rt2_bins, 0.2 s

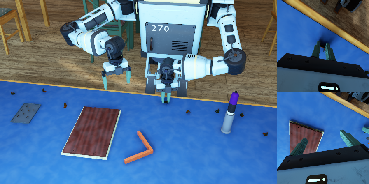R 400 -230 147, 0 0 -100, -57 82 0, 110. L 324 13 15, 0 0 -100, -29 96 0, 18. Base. Camera 1452 56 878, -80 -14 -59, -17 99 0

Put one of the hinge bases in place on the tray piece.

0 128 128 128 128 128 128 0 128 127 134 126 128 130 254 128 128 128
